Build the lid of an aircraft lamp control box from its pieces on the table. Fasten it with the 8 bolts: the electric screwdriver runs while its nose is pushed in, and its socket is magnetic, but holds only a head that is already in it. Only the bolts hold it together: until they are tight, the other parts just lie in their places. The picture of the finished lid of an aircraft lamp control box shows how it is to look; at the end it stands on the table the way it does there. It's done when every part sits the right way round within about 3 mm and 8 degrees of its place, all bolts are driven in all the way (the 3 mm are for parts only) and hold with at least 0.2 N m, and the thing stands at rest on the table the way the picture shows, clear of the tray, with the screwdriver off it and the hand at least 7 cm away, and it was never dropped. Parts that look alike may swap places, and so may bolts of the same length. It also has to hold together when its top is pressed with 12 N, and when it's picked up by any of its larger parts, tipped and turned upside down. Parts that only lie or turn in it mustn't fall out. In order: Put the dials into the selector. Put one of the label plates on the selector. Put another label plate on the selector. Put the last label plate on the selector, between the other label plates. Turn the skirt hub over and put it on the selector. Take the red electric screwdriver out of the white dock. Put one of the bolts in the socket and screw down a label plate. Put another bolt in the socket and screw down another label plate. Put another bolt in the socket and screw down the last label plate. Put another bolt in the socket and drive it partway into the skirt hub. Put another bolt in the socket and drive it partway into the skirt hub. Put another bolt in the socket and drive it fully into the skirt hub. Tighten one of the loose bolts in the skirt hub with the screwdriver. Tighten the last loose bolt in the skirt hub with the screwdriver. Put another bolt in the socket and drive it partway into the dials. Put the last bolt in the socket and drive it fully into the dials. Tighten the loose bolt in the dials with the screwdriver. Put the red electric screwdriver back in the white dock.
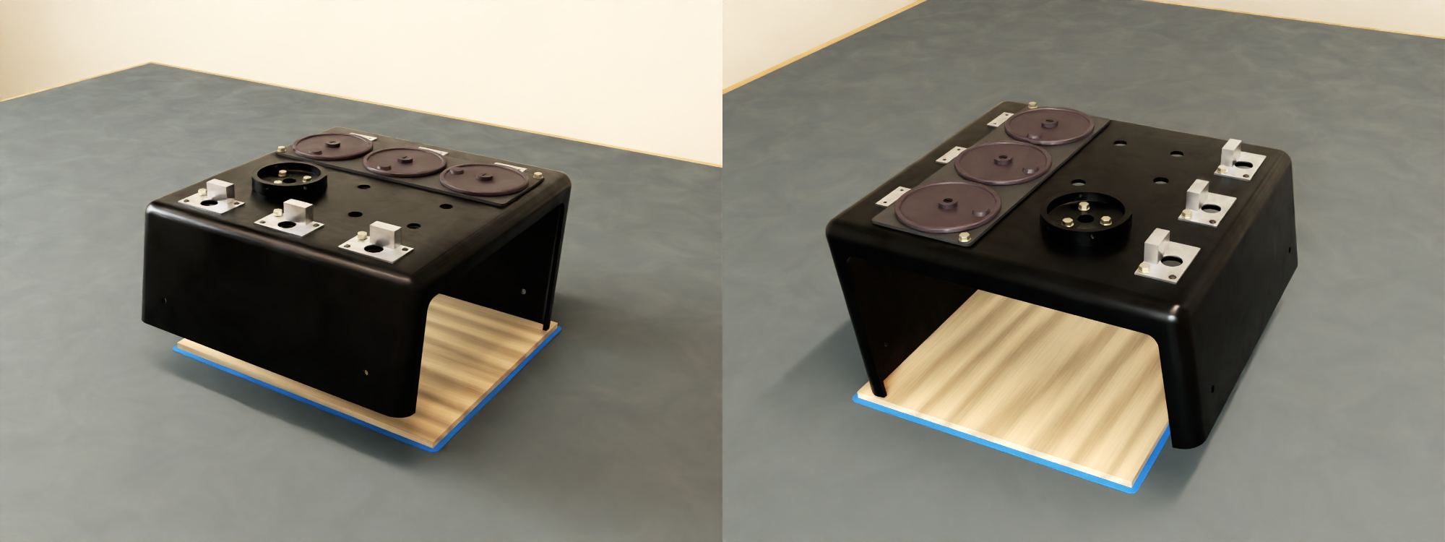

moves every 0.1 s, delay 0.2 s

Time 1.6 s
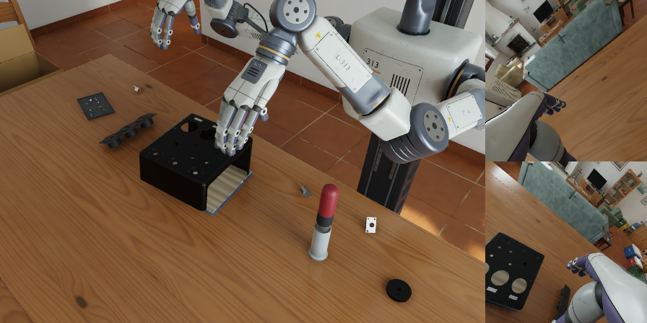C541 R458620512501600500432501426096t515488623i521606624m504606625r487607622l472604602e487635579 L499616407500600500568500573096t515512623i521394624m504394625r487393622l472396602e578618407

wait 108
R500498500 L500498500
R500494500e500494500 L500494500
R500487500e501486501 L500487500
R500479500e501478502 L500480500
R501474500e501473501 L501474500e500474500
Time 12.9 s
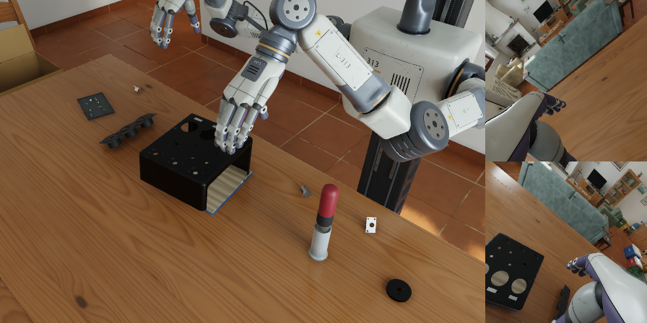C541 R458618512501600500432501426096t515488623i521606624m504606625r487607622l472604602e487634579 L499614407500600500568500573096t515512623i521394624m504394625r487393622l472396602e578617407

R500470500e501469502 L500470500e500470500
R500467500e501466501 L500467500e500466500
R500464500e501464501 L500465500e500465499
R500465500e501464501 L500464500e499465498
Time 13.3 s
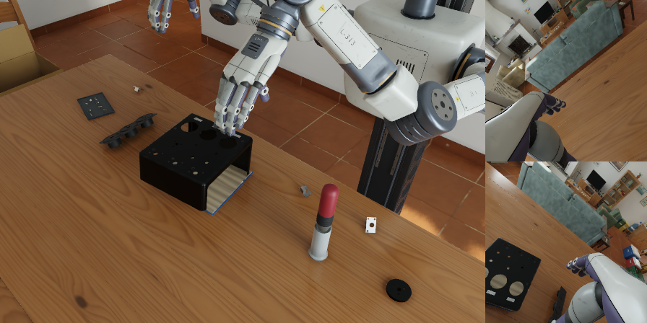C541 R458607512501600500432501426096t515488623i521606624m504606625r487607622l472604602e487624579 L499603407500600500568500573096t515512623i521394624m504394625r487393622l472396602e578607407

R500467500e501467501 L500466500e499467498
R500471500e501471501 L500471500e498471497
R500475500e500475500 L499475500e498476496
R500481500e500481500 L499482500e498482495
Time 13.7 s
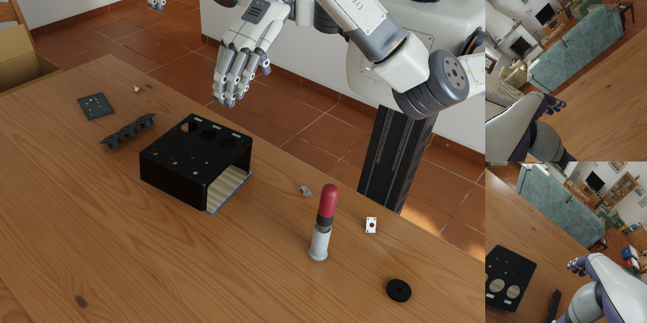C541 R458593512501600500432501426096t515488623i521606624m504606625r487607622l472604602e487609579 L499589407499600500568501573096t515512623i521394624m504394625r487393622l472396602e579593408

R500489500e500488500 L500489500e498489495
hold
L500499500
hold
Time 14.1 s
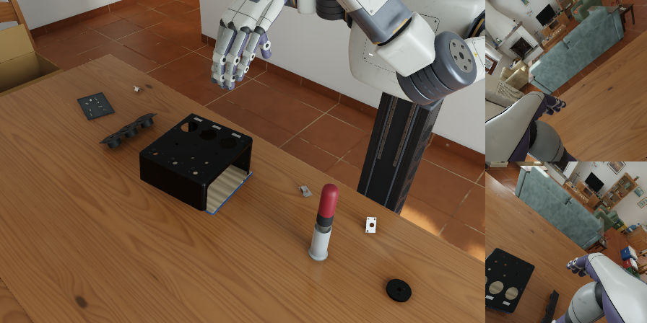C541 R458586512501600500432501426096t515488623i521606624m504606625r487607622l472604602e487601579 L499582407499600500568501573096t515512623i521394624m504394625r487393622l472396602e579584407

R499499500
hold
hold
hold
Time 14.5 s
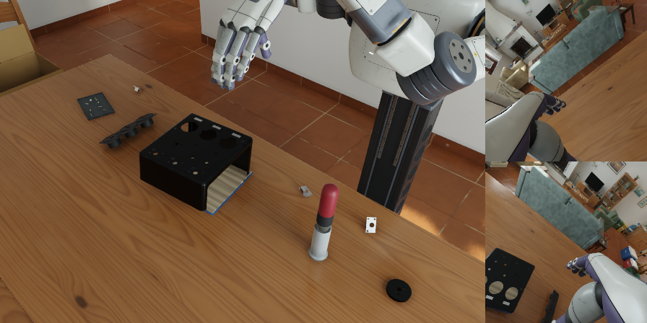C541 R458586512501600500432501426096t515488623i521606624m504606625r487607622l472604602e487601579 L499582407500600500568500573096t515512623i521394624m504394625r487393622l472396602e579584407

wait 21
R499501500500501500500t500504501i500495501m500495500r500495500l500497502
R497506501500502500500
R494514501500505500500i500493501m500495500r500495500l500497502
R490523503500510500500t500506500i500495500m500495500r500495500l500496502
R485531504500514501500t500504500i500498500m500499500r500495500l500496502
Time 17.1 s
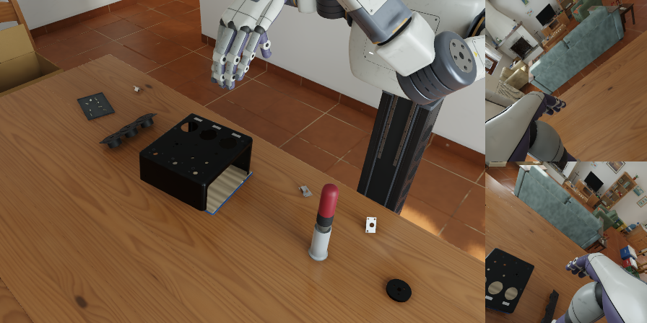C541 R457587512501600500432501427096t515491624i521601625m504602625r488603622l472602604e487601580 L499582407500600500568500573096t515512623i521394624m504394625r487393622l472396602e579584407

R482539504500516501500t500509501i500497500m500498500
R479544504500518501500t500518502i500491501m500494500
R478546504499519501500t501522501i500488501m500492500
R478547504499519501500t500495499i500503500m500499500
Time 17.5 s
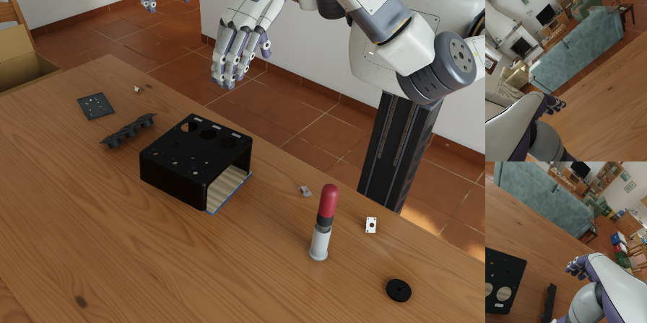C541 R452599513501600500420501440086t515497624i521597625m504599625r488597622l472598606e495597591 L499582407500600500568500573096t515512623i521394624m504394625r487393622l472396602e579584407

R478547504500519501500
R478546504500519501500i500508499
R478546504500519501500
R478547504500519501500
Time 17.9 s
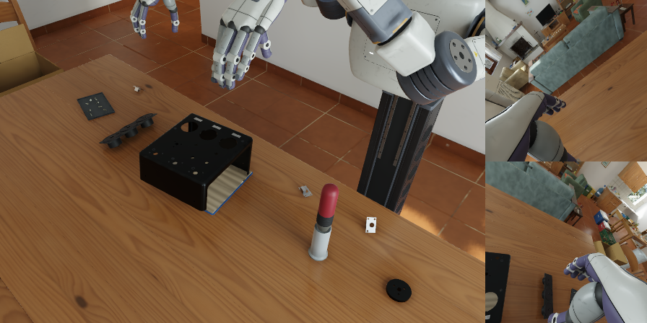C541 R443618515500600500407500464076t515503625i521594626m504595625r488597622l472597606e500592596 L499582407499600500568500573096t515512623i521394624m504394625r487393622l472396602e579584407

R478547504500519501500
R478546505500519501500
R478546506500519501500
R478546505500519501500
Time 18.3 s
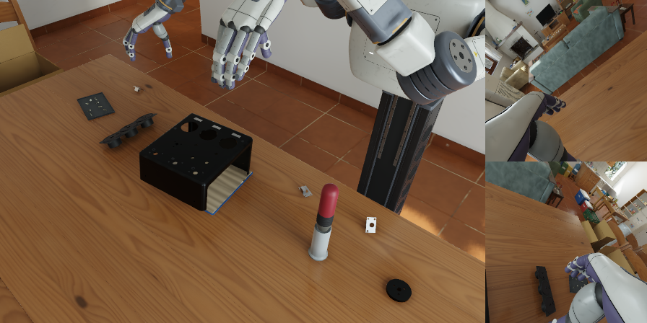C541 R434637516499600500401499490084t515498624i521596626m504596625r488597622l472597606e497596593 L499582407500600500568500573096t515512623i521394624m504394625r487393622l472396602e579584407

R478545504500519501500
R478546503500519501500
R478545503500519501500
R478547503500519501500e489530475
